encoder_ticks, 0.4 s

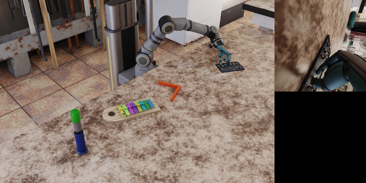R joints -34 24 27 91 -71 67 36, 453 299 15, 36 -65 -67, 83 55 -9, 4, tips 13 27 104, 13 52 105, 5 36 62. Torso joints 261. Base. Camera 1341 -1140 967, -63 52 -58, 66 75 -3
1662,2325,2360,3081,1242,2809,2454,4,13,27,104,13,52,105,5,36,62,261,0,0,2048

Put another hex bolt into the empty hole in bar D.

1658,2310,2354,3113,1216,2792,2503,5,13,27,104,13,52,105,5,36,62,261,0,0,2048
